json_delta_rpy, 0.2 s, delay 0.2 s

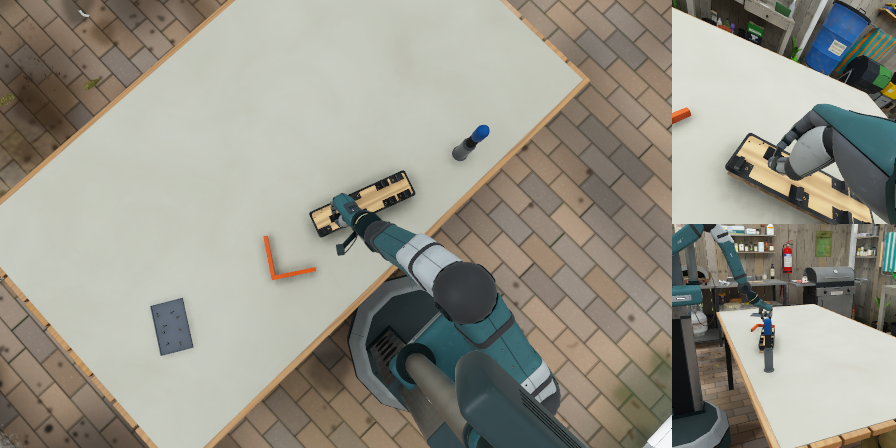R 63 551 113, -25 7 -97, 39 92 -4, 5, tips 16 32 124, 16 60 126, 7 45 63. Base. Camera -56 440 1386, 8 8 -99, 72 -70 1

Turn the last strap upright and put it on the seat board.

{"arm": {"position": {"x": -4.6, "y": 4.9, "z": -7.1}, "rotation": {"roll": -0.1, "pitch": 0.1, "yaw": 0.6}, "grip": 0.00}}
